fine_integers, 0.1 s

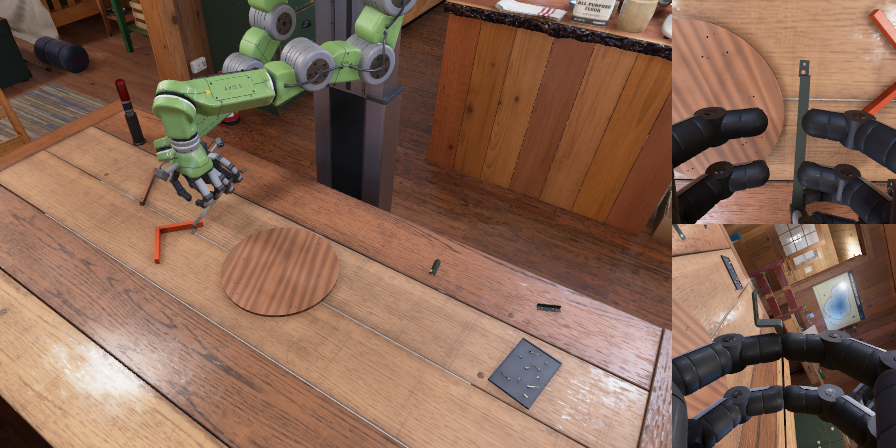R 450 -6 967, 4 100 2, 37 -3 93, 0, tips 18 -7 130, 18 6 130, -18 6 130, -18 -7 130. L 568 -1 989, -1 -1 -100, 0 -100 1, 18, tips 18 17 131, 18 -17 130, -18 -16 131, -18 16 130. Base. Camera 1108 758 1710, -61 -42 -68, -56 83 0
45011,-628,96735,-4299,-20025,-20496,0,1842,-656,12969,1842,562,12986,-1842,583,12969,-1842,-668,12977,56812,-110,98866,31331,-41,-146,1848,1842,1728,13085,1842,-1720,13030,-1842,-1647,13058,-1842,1649,13033,0,0,0

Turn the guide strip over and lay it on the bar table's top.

45137,324,95453,-1649,-21475,-21702,0,1842,-44,12583,1842,-575,12177,-1842,-712,12074,-1842,731,12075,56801,-105,98877,31328,-43,-149,1859,1842,1730,13093,1842,-1744,13042,-1842,-1673,13071,-1842,1675,13047,0,-4,-1
